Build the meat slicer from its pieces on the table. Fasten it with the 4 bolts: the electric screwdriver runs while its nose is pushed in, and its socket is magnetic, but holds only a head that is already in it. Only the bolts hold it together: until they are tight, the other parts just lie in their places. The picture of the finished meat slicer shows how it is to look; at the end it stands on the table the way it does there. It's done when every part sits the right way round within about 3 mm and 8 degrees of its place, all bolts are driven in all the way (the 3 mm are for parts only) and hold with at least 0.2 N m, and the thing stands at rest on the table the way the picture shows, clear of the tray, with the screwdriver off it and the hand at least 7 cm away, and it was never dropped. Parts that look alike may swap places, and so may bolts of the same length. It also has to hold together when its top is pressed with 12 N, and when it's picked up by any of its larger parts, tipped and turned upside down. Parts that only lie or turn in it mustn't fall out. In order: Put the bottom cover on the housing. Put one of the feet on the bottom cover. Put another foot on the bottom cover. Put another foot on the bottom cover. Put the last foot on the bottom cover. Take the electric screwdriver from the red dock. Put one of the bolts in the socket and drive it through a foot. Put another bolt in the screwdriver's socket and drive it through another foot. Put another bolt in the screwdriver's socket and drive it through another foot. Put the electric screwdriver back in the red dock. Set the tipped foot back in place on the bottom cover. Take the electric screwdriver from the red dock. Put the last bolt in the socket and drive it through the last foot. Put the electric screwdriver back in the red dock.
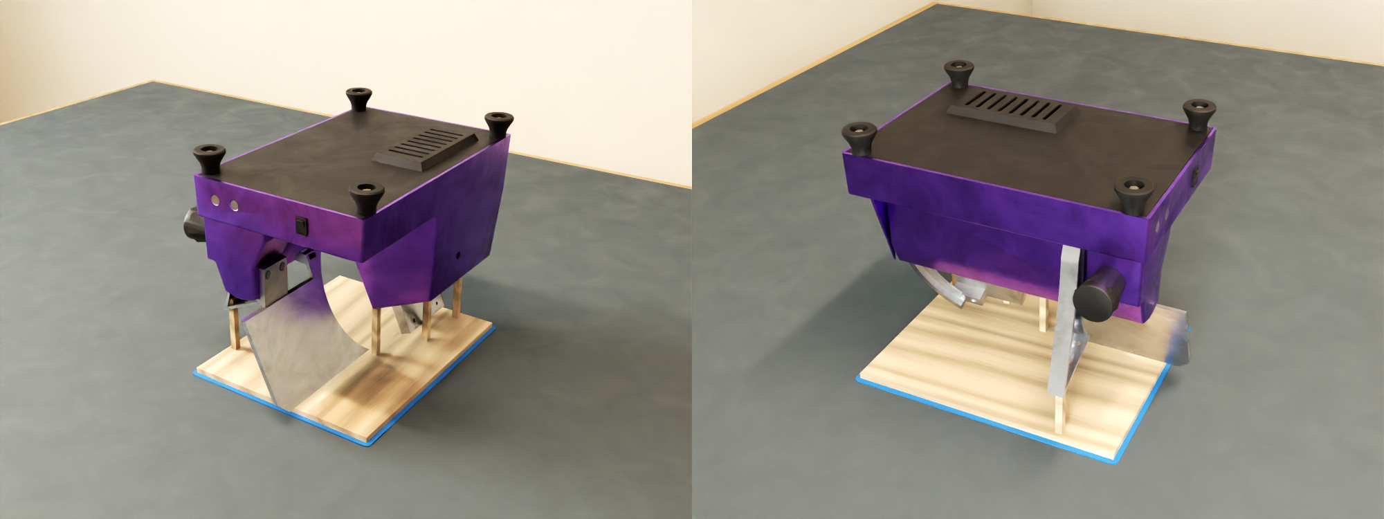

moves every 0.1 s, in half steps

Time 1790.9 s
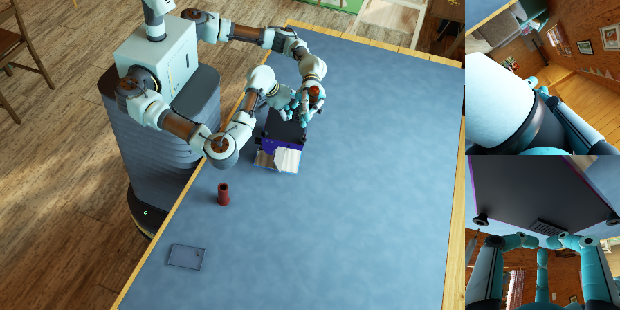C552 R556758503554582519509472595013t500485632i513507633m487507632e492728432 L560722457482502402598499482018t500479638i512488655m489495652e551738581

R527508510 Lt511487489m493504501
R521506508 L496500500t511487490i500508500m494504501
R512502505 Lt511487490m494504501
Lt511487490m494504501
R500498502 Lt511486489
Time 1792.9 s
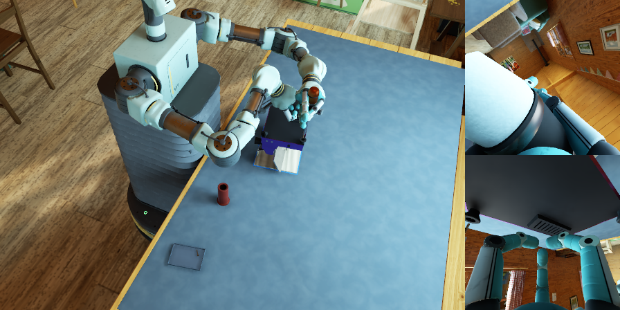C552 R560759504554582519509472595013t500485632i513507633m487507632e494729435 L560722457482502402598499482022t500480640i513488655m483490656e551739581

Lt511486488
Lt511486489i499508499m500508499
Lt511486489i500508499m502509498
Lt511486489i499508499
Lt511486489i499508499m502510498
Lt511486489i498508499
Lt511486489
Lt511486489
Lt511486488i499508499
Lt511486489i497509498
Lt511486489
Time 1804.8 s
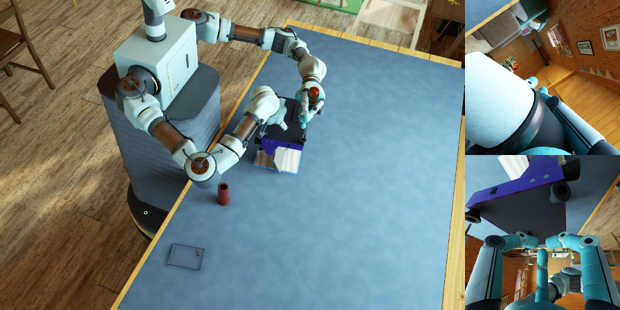C552 R542759494529582550446471579013t500485632i513507633m487507632e479733418 L560723457482503402598499482019t500479639i512488655m486493655e551739581

Lt511486489
Lt511487489i501507500m500507499
Lt511486489m499507499
Lt511487489i501507500
Lt511487490
Lt511486489i500508499
Lt511487490i501508499
Lt511487489i500508499
Lt511486488i499509499
Lt511487489m499507500
Lt511488490
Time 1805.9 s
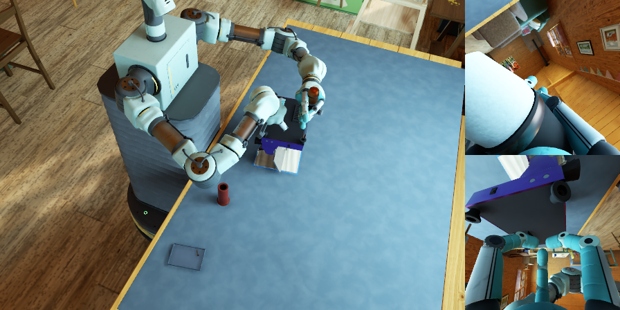C552 R542759494529582550446471579013t500485632i513507633m487507632e479733418 L560722457482503402598499482022t500478637i513488656m485492655e551739581

Lt511488491m499507499
Lt511488491m499507499
Lt511488490i499508499m502510498
Lt511486489m502510498
Lt511486489i498508498
Lt511487490m503510498
Lt511486489m501510498
Lt511486488i499508499m503511498
Lt511486489i499508499m501510498
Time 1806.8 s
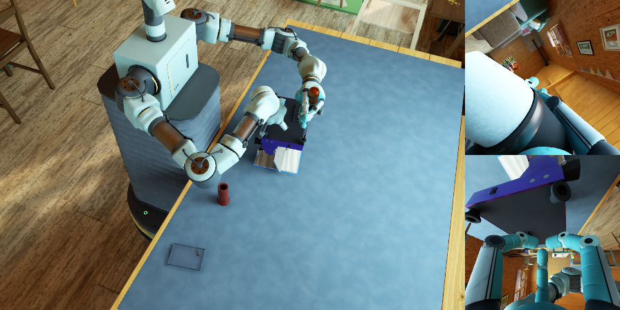C552 R542759494529582550446471579013t500485632i513507633m487507632e479733418 L560723457482503402598499482021t500479638i511489654m483490656e551739581

Lt511486489i499507499m502511497
Lt511486489i501507500m500510497
Lt511487489i501506500m502511497
Lt511486488i502506500m500510497
Lt511487489m499508497
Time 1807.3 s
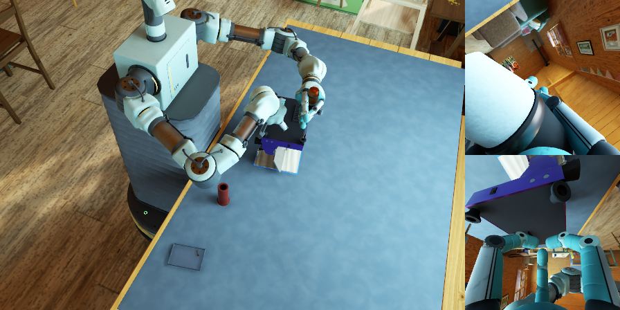C552 R542759494529582550446471579013t500485632i513507633m487507632e479733418 L560723457482503402598499482020t500478637i512488655m487494654e551739581

Lt511488490m501508496
Lt511488491m499507498
Lt511488491m496505500
Lt511488491
Lt511486489m495504501
Lt511486489
Lt511486488i501506499m496504501
Lt511486489
Lt511486489m496504501
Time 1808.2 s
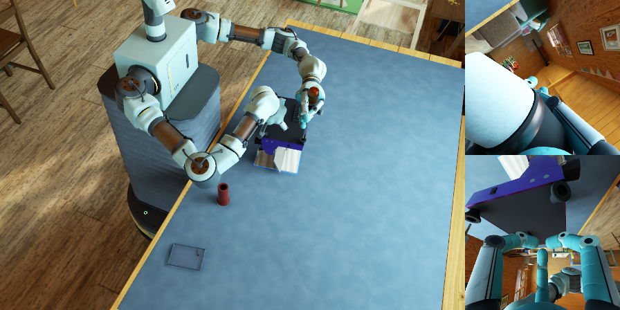C552 R542759494529582550446471579013t500485632i513507633m487507632e479733418 L560723457482503402598499482019t500479638i512488655m487494653e551739581

Lt511487489i500507499m497505501
Lt511486489i499507499m498505500
Lt511487489i499507499m500506500
Lt511487490m499506500
Lt511487490i500507500m498506500
Lt511487490
Lt511486489i501506500m499507499
Lt511486488i502506500
Lt511486489m500508499
Lt511487489m501508499
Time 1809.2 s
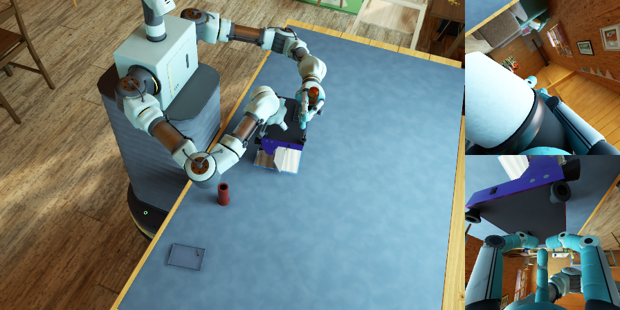C552 R542759494529582550446471579013t500485632i513507633m487507632e479733418 L560723457482503402598499482023t500479638i513487656m483491656e551739581

Lt511487490m502509499
Lt511487490
Lt511486489m500508499
Lt511486488
Lt511486489m503510498
L496496502t511486489i499507499m504511498
L496502500t511486489m505511497
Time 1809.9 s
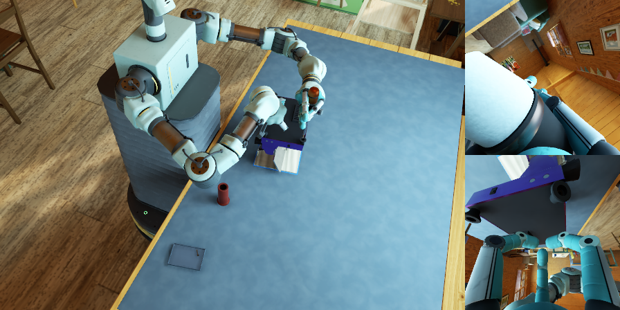C552 R542759494529582550446471579013t500485632i513507633m487507632e479733418 L560723457482503402598499482023t500480640i514487656m482490657e551739581

L498510500t511486489i499508499
L498512500t511486489
L498510500t511486488m504511497
L498506500t511486489i499508499m502510497
L496506502t511486489m504511496
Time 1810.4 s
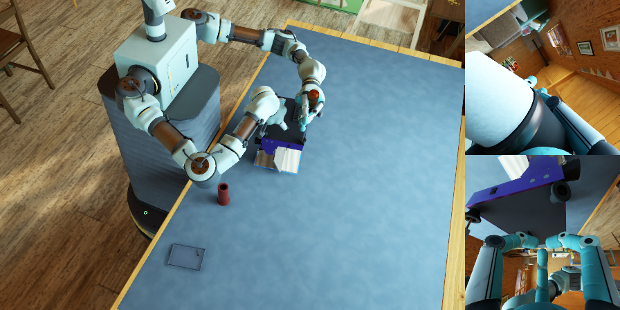C552 R542759494529582550446471579013t500485632i513507633m487507632e479733418 L560725457482503402598499482023t500479638i514487656m484491656e551741581

L496504502t511486489i498508499m502510497
L496504502t511486488m501510496
L496504504500500500500t511486489m499508497
L496504504498500500500t511486489i499508499m500508496
Lt511487490i499507499m498507498
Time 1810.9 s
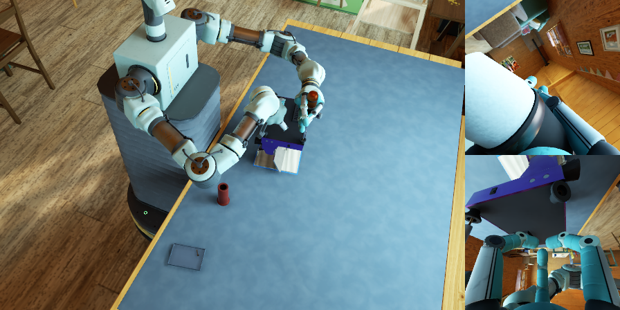C552 R542759494529582550446471579013t500485632i513507633m487507632e479733418 L560727457482501402598499482016t500480639i513487656m491496651e550743581

L498500502498500500500t511487489i500507499m495505500
L500498500t511486489i499508499m493504502
Lt511487489i499508499
Lt511487490m495504501
L498494502t511487490m496505501
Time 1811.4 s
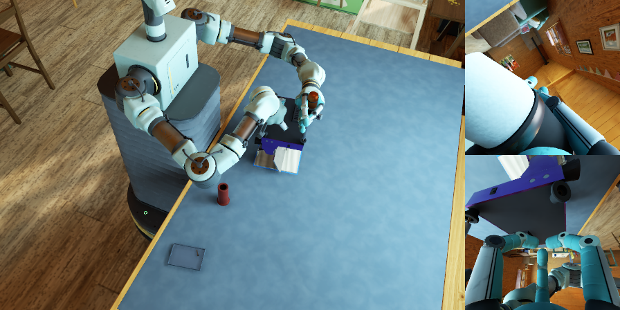C552 R542759494529582550446471579013t500485632i513507633m487507632e479733418 L560727457482500402598499482019t500479639i513487655m487494653e550745581

L494494505t511487490
L492494503t511486489
L492496501t511486488i499509499
L492496497t511486488m499506500
L496496496t511486489
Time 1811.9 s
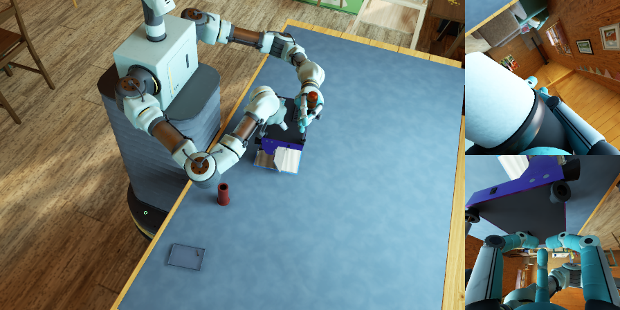C552 R542759494529582550446472579013t500485632i513507633m487507632e479733418 L560727457482500402598499482021t500478638i513487656m485493655e550745581

Lt511487490i500508498m500506500
Lt511487489m499505500
L498496504t511487489i500508499m498505500
Lt511486489
Lt511488490
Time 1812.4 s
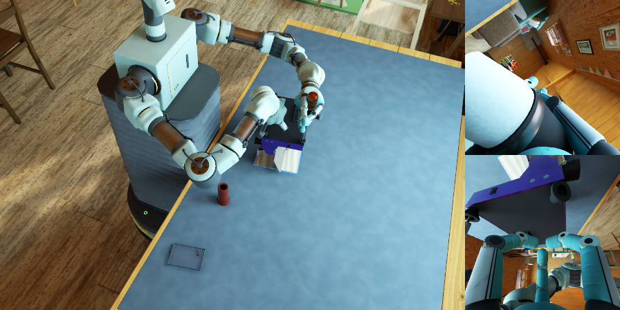C552 R542759494529582550446471579013t500485632i513507633m487507632e479733418 L560727457482500402598499482022t500478638i512488655m483491656e550745581

Lt511487489m500507499
Lt511487490i501507499
Lt511488490m501508499
Lt511487489
Lt511487490i500508499
Lt511488490i499508499m502509498
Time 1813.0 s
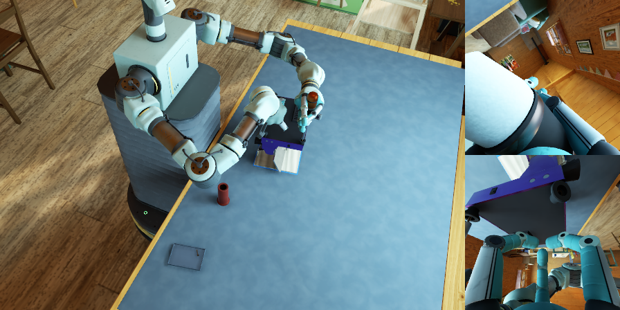C552 R542759494529582550446471579013t500485632i513507633m487507632e479733418 L560727457482500402598499482022t500478638i511489654m482490656e550745581

Lt511487489
Lt511487490m502509498
Lt511488490i501506500
Lt511487489
Lt511487490i502506500
Lt511488490i502506500
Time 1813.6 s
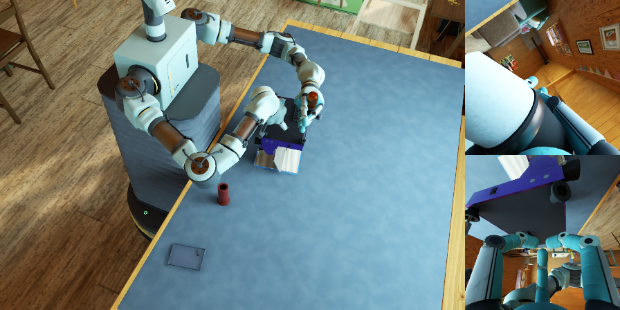C552 R542759494529582550446471579013t500485632i513507633m487507632e479733418 L560727457482500402598499482020t500479639i512488655m485492655e550745581

L498498504t511487489i502506500
L499502508t511487490i502506500m499508499
L499506508t511488490i501506500
L497512506t511487489
L496514502t511487490
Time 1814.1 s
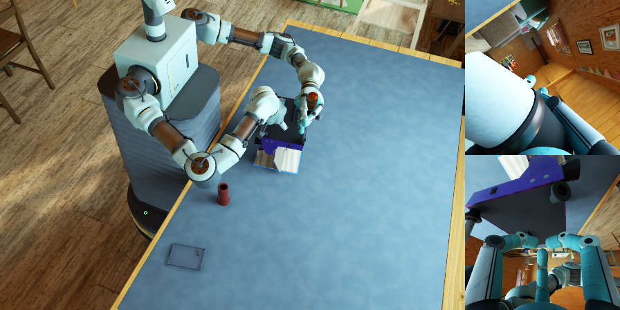C552 R542759494529582550446471579013t500485632i513507633m487507632e479733418 L560729458482500402598499482024t500478638i516486656m485492655e550746581

L496514500t511488490i500506500
L496518498t511487489
L498516496t511487490i499508499
L498512496t511488490i497509499m499507499
L498508496t511487489i497510498
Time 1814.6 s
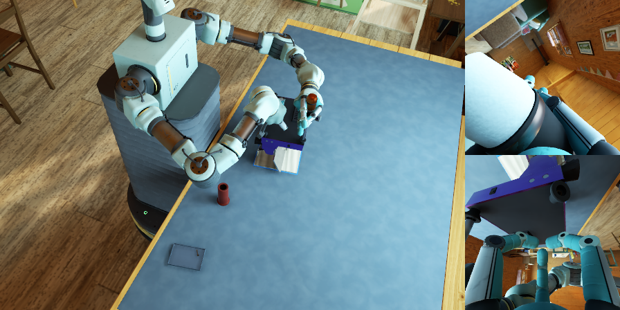C552 R542759494529582550446472579013t500485632i513507633m487507632e479734418 L560730457482501402598499482024t500479638i516485657m485492655e550746581

L500508496t511487490i496511498
Lt511488490i499509498
Lt511488490i499509498
L498506502t511487490
Lt511488491i499509498
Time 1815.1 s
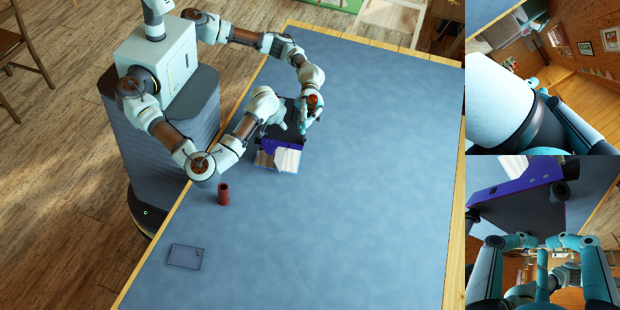C552 R542759494529582550446472579013t500485632i513507633m487507632e479734418 L560730457482502402598499482019t500479639i510489654m485492655e550745581

L494508505t511487489i499509498
L494508503t511486489m500507500
L492508501t511487489i501507500
Lt511487490i502506500m501507499
L492508497t511486489i502506500m500507499
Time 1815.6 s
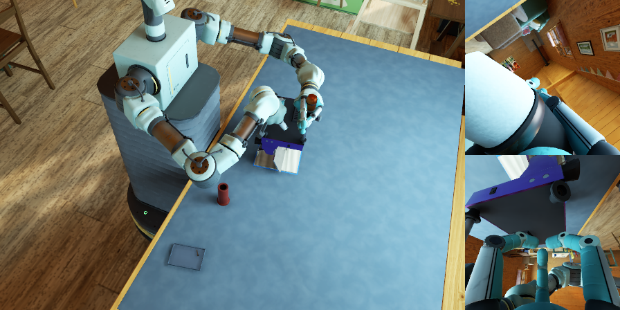C552 R542759494529582550446472579013t500485632i513507633m487507632e479734418 L560730457482502402598498482020t500479638i509491654m482490656e550746581

L494508497t511487490i502506500
L496508496t511486489m501508499
L498508496t511486488i502505500m502509499
L500508498t511486489i503505501m504510498
L498508500t511486489m505511497
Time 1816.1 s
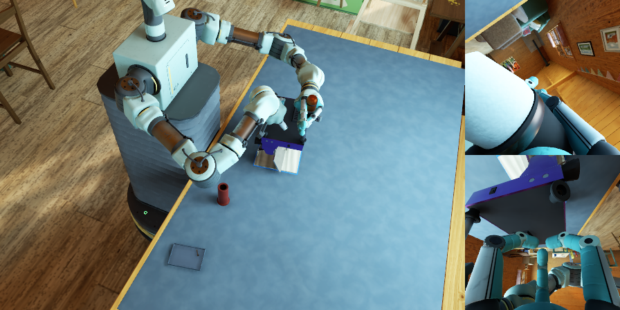C552 R542759494529582550446472579013t500485632i513507633m487507632e479734418 L560731457482502402598498482023t500479638i512489655m481489657e550745580

Lt511486489i504504501m507513497
Lt511486489i503505500m508514496
Lt511486489i503505500m508514495
Lt511486488i502505500m503511497
L494508501t511486489i499506499m507513495
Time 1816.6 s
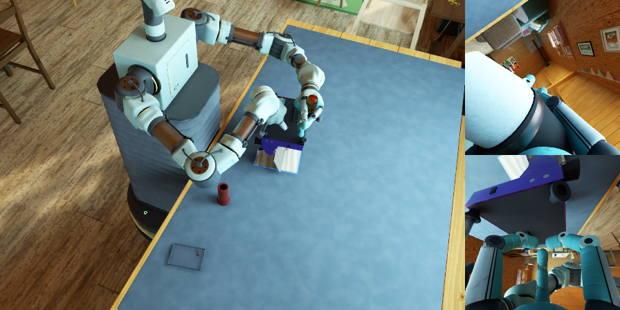C552 R542759494529582550446472579013t500485632i513507633m487507632e479734418 L560731457482502402598498482024t500480639i517486657m485491656e550745581

R498498500 Lt511486489i497508499m501510497
Lt511486489i496508498m500510497
Lt511486488i498507499
Lt511486489m504512495
Lt511486489i499507499m499509497
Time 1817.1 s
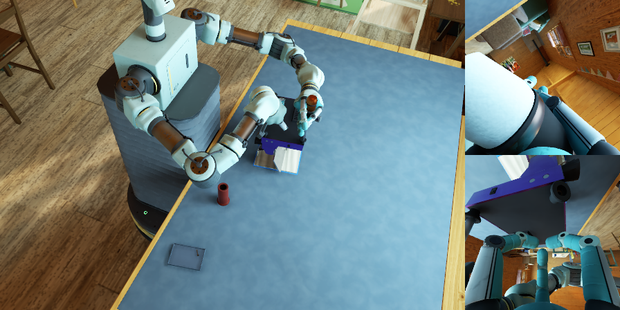C552 R542759494529582550446472579013t500485632i513507633m487507632e479734418 L560731457482502402598498482019t500479638i514487656m488495653e550746581

L496508500t511487490m499508497
Lt511487489i498508499m497507499
Lt511486489m495505500
Lt511487489m494504501
Lt511487490i500507499m494504501
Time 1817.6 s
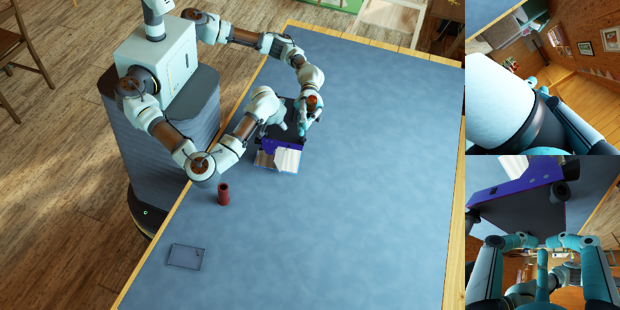C552 R542759494529582550446472579013t500485632i513507633m487507632e479734418 L560731457482502402598499482018t500479638i513487656m489495652e550746581

L496508500t511487490i501507499m495504501
Lt511487489i500508499m495504501
Lt511486489m496504501
Lt511487489m496504501
Lt511487490i501507499
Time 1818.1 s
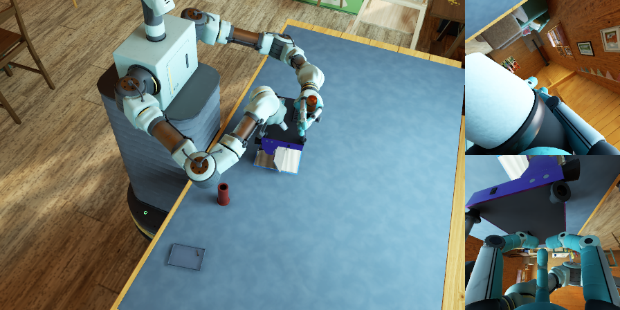C552 R542759494529582550446472579013t500485632i513507633m487507632e479734418 L560731457482502402598498482021t500479638i512488655m485493655e550746581

Lt511487490
Lt511487490m499506500
Lt511486489i501508499
Lt511486488m499506500
Lt511486488i501508499m498506500
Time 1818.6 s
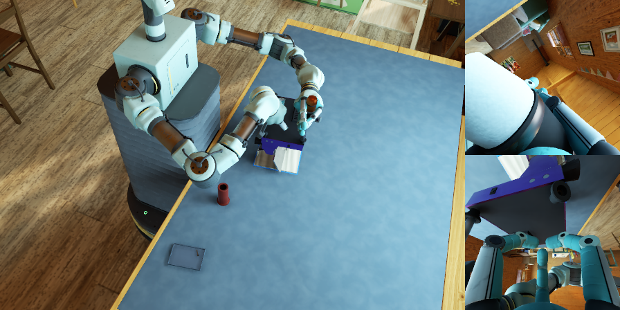C552 R542759494529582550446472579013t500485632i513507633m487507632e479734418 L560731457482502402598498482020t500480639i510489654m484491656e550746581

Lt511487489i501507500
Lt511488490
Lt511488491m499507499e500496500
Lt511488491i503505500m500507499
Lt511488490i503505501m501508499
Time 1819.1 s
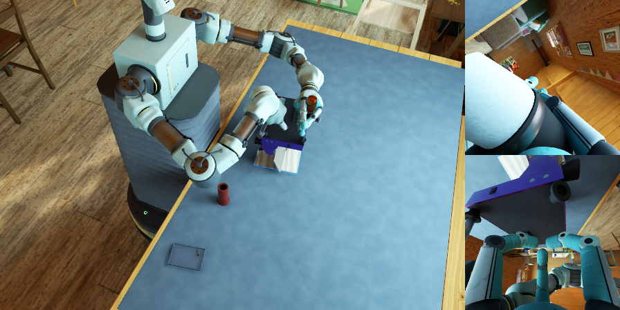C552 R542759494529582550446472579013t500485632i513507633m487507632e479733418 L560731457483502401599499483022t500480639i512489655m482490656e550745581

Lt511487489i503505501m503509498
Lt511486489m502509498
Lt511488490i502506500
Lt511488490i499508499m501508499
Lt511487489m501508499
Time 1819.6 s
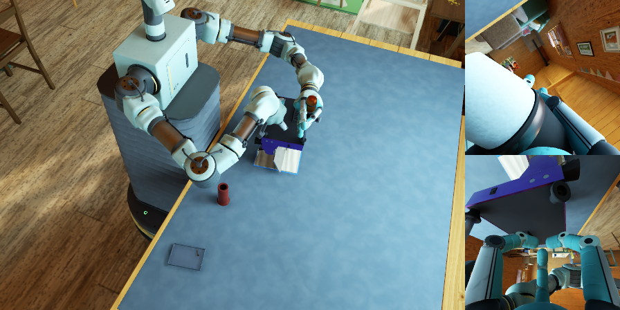C552 R542759494529582550446472579013t500485632i513507633m487507632e479733418 L560732457483502402598499483025t500478637i517485657m484491656e550744581

L496506500t511488490i499507499
Lt511488491i500507499
Lt511488491i499508499
L496508500t511488490i497508498m502509498
Lt511486489i498508498
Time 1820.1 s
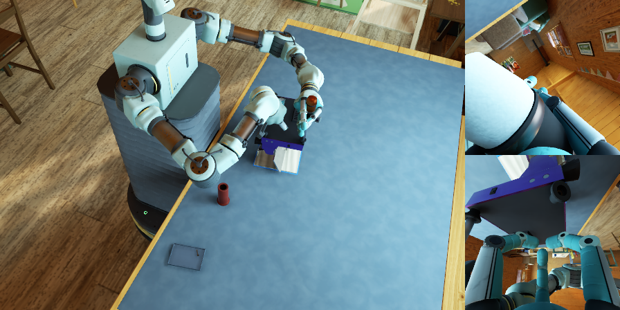C552 R542759494529582550446472579013t500485632i513507633m487507632e479733418 L560732457483502402598498482020t500479638i512488655m486492655e550744581

Lt511487489i498508499
Lt511487490i499508499
Lt511486489i499507499
L496508500t511487490i501506499m499507499
Lt511486489
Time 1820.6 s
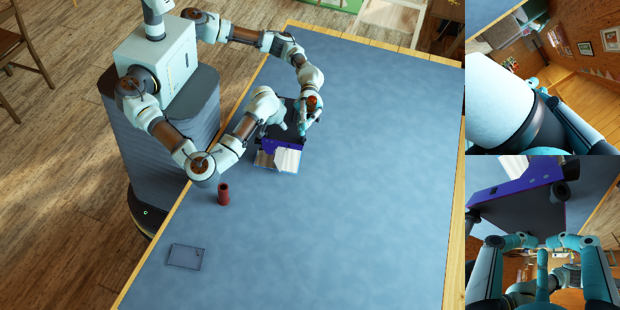C552 R542759494529582550446472579013t500485632i513507633m487507632e479733418 L560732457483502402598498483018t500480640i511489654m486493655e550744582

Lt511486488i502505500
Lt511486489
Lt511486489i502506501
Lt511486489i502506500
Lt511486489
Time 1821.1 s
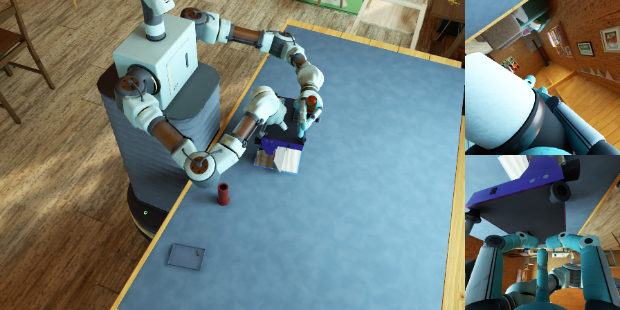C552 R542759494529582550446472579013t500485632i513507633m487507632e479733418 L560732457483502402598499483022t500480640i516485657m486493655e550744582

Lt511486489i499508499m499508500
Lt511486488i498509499
Lt511486489i499509499m499508499
Lt511486489m498507499
Lt511486489
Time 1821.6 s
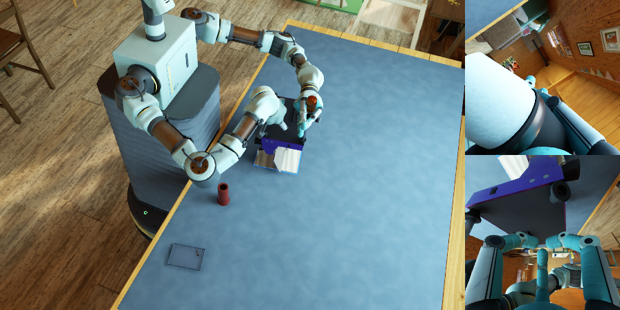C552 R542759494529582550446472579013t500485632i513507633m487507632e479733418 L560732457483502402598499483024t500480640i515485656m483491656e550744582

Lt511486488i498510498m501509499
Lt511486489i498510498m503509498
Lt511486489i498510498m503509498
Lt511487490i500509498m501508499
Lt511486489i498511497m502508498
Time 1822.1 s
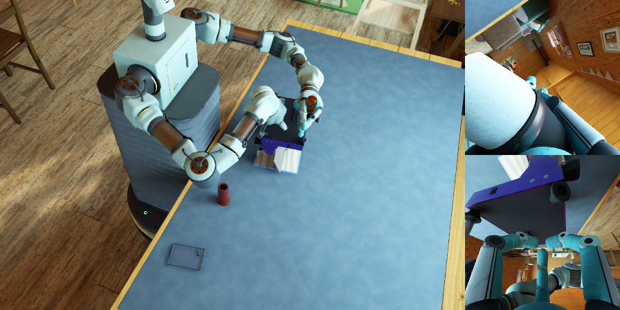C552 R542759494529582550446472579013t500485632i513507633m487507632e479733418 L560732457483502402598499483024t500480640i514486656m482491656e550744582

Lt511486488i500510497
Lt511486489m502508498
Lt511486489i501507497m501508499
Lt511487490i504505499
Lt511487489i507503501
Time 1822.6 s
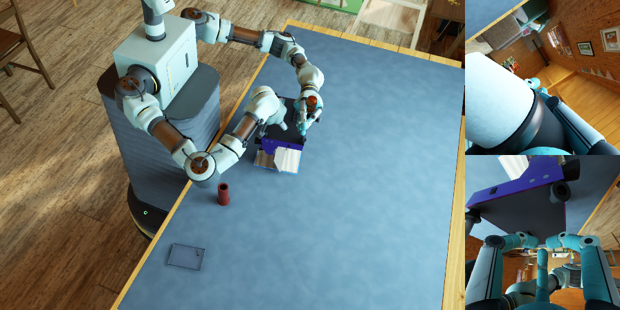C552 R542759494529582550446472579013t500485632i513507633m487507632e479733418 L560732457483502402598498482017t500480639i509491652m485492656e550744582

Lt511486489i509501502
Lt511487489i503504501m501508499
Lt511487490i507501502m500508499
Lt511486489i500505501m502510498
L496508498t511487490i504502501m506512497
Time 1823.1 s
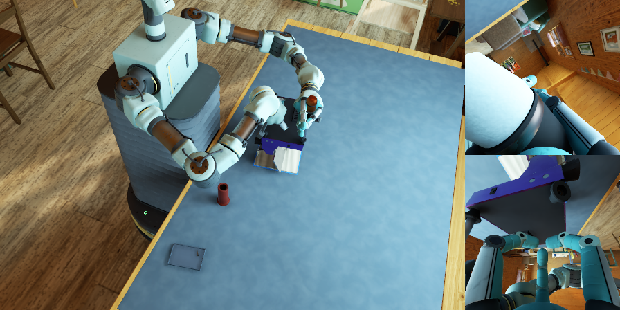C552 R542759494529582550446472579013t500485632i513507633m487507632e479733418 L560732457482502402598498482023t500480640i515488655m482490656e550744582

Lt511486489i498506500m505512497
Lt511486488i500504500m508514495
Lt511486489i497506499m503511497
Lt511486489i497506499m507513495
Lt511486489i497506499m501510497
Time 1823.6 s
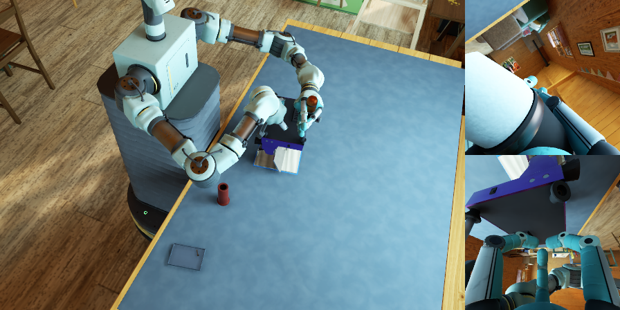C552 R542759494529582550446472579013t500485632i513507633m487507632e479733418 L560732457483502402598498482021t500480640i513488655m485491656e550744581

Lt511486488i496506499m500510497
Lt511486489i497506499m500510496
Lt511486489m504512495
Lt511487490m500508496
Lt511487489
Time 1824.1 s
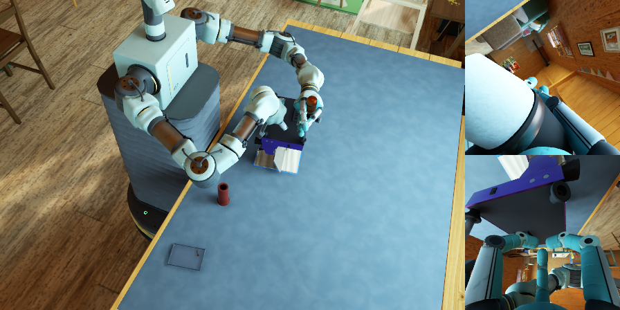C552 R542759494529582550446472579013t500485632i513507633m487507632e479733418 L560732457482502402598498482016t500480639i512487655m490496651e550744581

Lt511486489i499508499m496505500
Lt511487489m494504501
Lt511487490m496504501
Lt511487490m495504501
Lt511487489i500508499m496503501
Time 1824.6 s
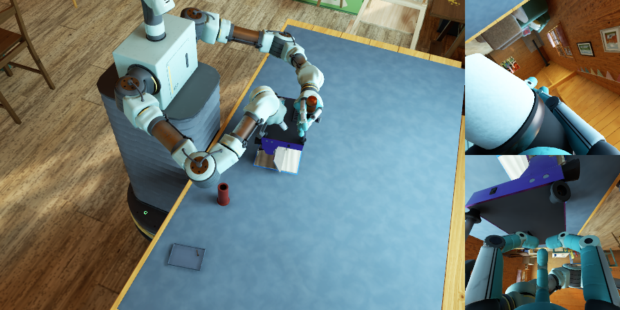C552 R542759494529582550446472579013t500485632i513507633m487507632e479733418 L560732457483502402598498482018t500480639i512487655m488495653e550744581

Lt511486489m496504501
Lt511487489m497504501
Lt511487490m498505501
Lt511487490i500508500m499505500
Lt511487490m500506500
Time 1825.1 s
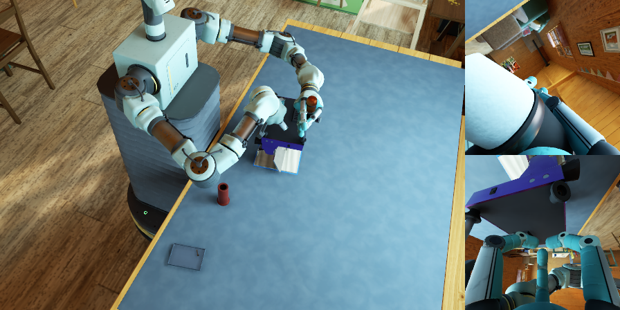C552 R542759494529582550446472579013t500485632i513507633m487507632e479733418 L560732457483502402598498482022t500480640i514486656m485492655e550744581

Lt511486489i500509499m499505500
Lt511486488i500509499
Lt511486488i497511498
Lt511486489i497511498
Lt512486489
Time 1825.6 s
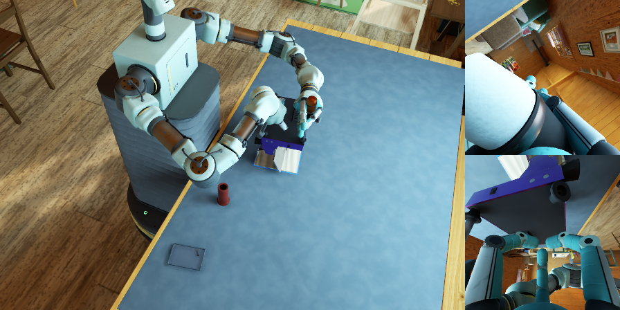C552 R542759494529582550446472579013t500485632i513507633m487507632e479733418 L560732457483502402598499483025t500479639i515486656m483491656e550744581

Lt512486489i497511498m502507499
Lt511487489i498510498
Lt511486488i497511497m502507499
Lt511487489i499510498m501507499
Lt511487490i497511497
